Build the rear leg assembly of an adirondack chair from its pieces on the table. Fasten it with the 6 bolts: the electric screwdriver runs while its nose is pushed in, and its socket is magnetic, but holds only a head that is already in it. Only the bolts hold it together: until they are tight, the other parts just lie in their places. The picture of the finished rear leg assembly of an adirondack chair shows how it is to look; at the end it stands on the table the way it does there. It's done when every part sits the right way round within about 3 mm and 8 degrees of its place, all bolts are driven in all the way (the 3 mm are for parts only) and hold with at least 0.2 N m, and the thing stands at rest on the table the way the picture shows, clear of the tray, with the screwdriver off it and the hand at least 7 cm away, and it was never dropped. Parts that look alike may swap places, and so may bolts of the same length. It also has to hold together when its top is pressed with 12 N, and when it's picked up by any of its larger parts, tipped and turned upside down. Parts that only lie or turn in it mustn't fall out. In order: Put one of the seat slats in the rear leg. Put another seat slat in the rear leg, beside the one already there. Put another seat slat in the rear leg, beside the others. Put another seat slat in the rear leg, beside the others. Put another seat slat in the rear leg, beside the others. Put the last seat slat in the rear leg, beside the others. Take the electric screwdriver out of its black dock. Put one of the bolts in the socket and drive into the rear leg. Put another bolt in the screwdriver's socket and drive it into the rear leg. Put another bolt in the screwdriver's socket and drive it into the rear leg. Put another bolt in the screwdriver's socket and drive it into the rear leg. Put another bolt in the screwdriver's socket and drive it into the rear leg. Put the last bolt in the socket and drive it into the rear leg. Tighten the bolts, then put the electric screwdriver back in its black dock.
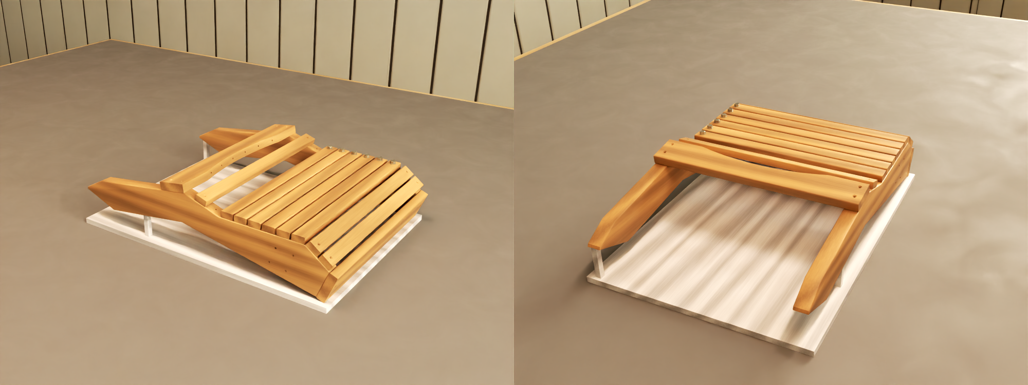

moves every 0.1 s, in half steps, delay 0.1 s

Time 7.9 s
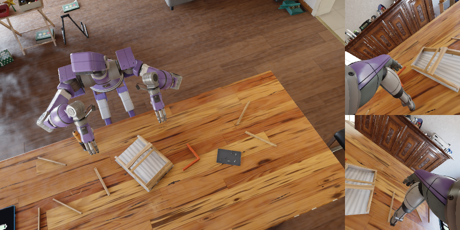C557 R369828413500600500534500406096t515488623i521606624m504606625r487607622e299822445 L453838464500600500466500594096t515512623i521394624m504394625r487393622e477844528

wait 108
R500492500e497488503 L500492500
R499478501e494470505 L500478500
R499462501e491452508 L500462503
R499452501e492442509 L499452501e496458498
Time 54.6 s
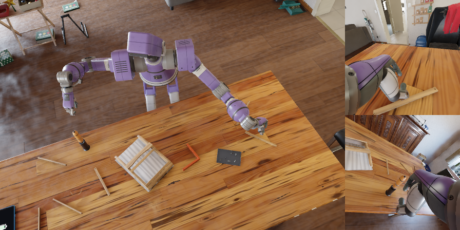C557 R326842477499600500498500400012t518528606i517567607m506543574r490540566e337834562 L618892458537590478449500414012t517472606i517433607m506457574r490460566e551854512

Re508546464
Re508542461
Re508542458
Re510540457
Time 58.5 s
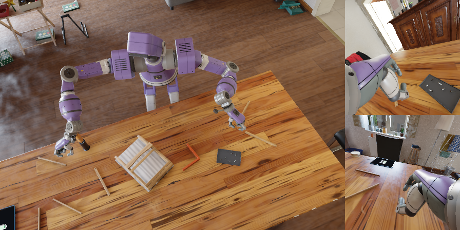C557 R316864408502592461401497488012t518528606i517567607m506543574r490540566e334786496 L568863446505597477419518556012t517472606i517433607m506457574r490460566e567841542

R502562472496516496500 L461478489507538499500
R501534486497508497500 L461474489507538496500
R500512497499504499500 L458474489507538496500
L457474490509538498500
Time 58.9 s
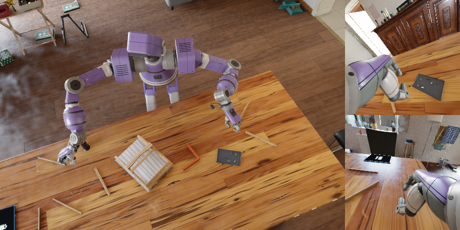C557 R316877402500591458400500500012t518528606i517567607m506543574r490540566e341791484 L559857444502598482440515579012t517472606i517433607m506457574r490460566e571833540

L458476489507538499500e515462487
L460476488507538499500
L460476488509538498500
L461474489509538498500
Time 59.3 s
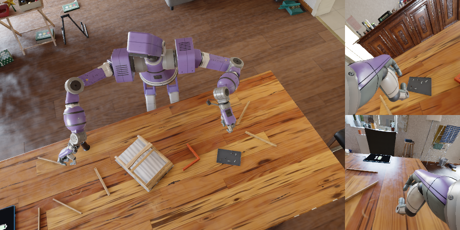C557 R316877402500591458400500501012t518528606i517567607m506543574r490540566e341791484 L551853442500599487461512591012t517472606i517433607m506457574r490460566e573827538

L461474489507538499500
L461476489507536499500
L458478489509538498500
L457478488509538498500
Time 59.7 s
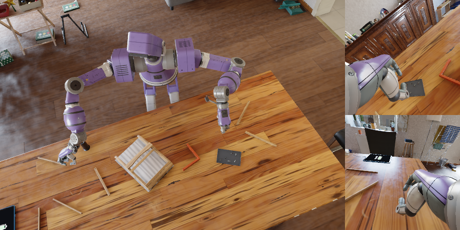C557 R316877402500591458400500501012t518528606i517567607m506543574r490540566e341791484 L542847440499600494489506599012t517472606i517433607m506457574r490460566e573824530

L460478488507538499500
L465480491506532498500
L473484494504524499500
L485492495503512500500
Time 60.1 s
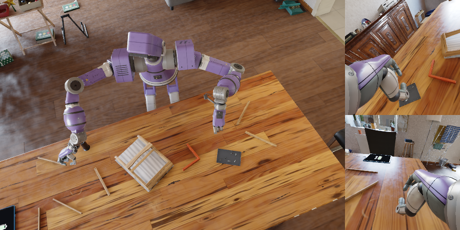C557 R316877402500591458400500501012t518528606i517567607m506543574r490540566e341791484 L535843438500600499514501599012t517472606i517433607m506457574r490460566e571827521

L496498498
hold
L501500501500500500500
L500500500
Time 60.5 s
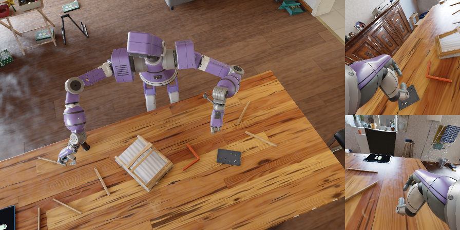C557 R316877402500591458400500501012t518528606i517567607m506543574r490540566e341791484 L534842438500600500518500598012t517472606i517433607m506457574r490460566e571827521

hold
hold
B498502503
B494506508
B488512514
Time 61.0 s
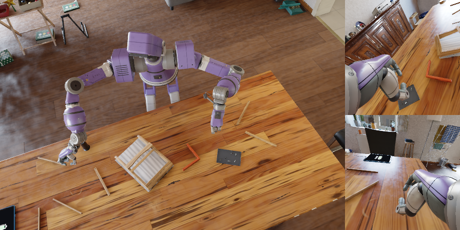C557 R317877401500591458400500500012t518528606i517567607m506543574r490540566e341791484 L534842438500600500517500599012t517472606i517433607m506457574r490460566e571827521

B483517520
B478521526
B473525532
B469528536
